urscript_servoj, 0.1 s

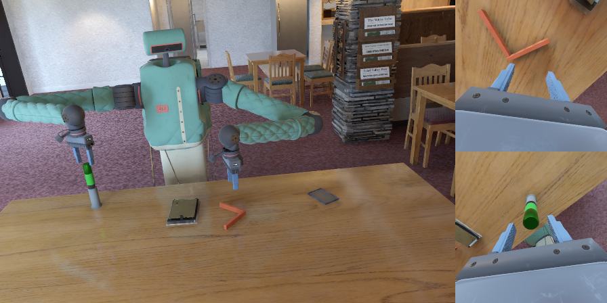R joints 103 77 -98 136 -85 91 -91, 525 -356 226, 0 0 -100, -50 -86 -1, 66. L joints 62 56 -63 120 78 -100 160, 663 271 122, 0 0 -100, -98 -20 0, 66. Torso joints 601. Base. Camera 2022 222 828, -92 2 -38, 6 100 -8
servoj([1.8055, 1.3467, -1.7090, 2.3685, -1.4761, 1.5905, -1.5940]) # right
rq_move(103) # right
servoj([1.0818, 0.9801, -1.0912, 2.0871, 1.3667, -1.7531, 2.7986]) # left
rq_move(103) # left
set_torso([0.601])
set_base([0.000, 0.000, 0.0000])

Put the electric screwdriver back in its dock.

servoj([1.8235, 1.3435, -1.6809, 2.3628, -1.4385, 1.6209, -1.5940]) # right
set_base([0.000, 0.000, -0.0001])
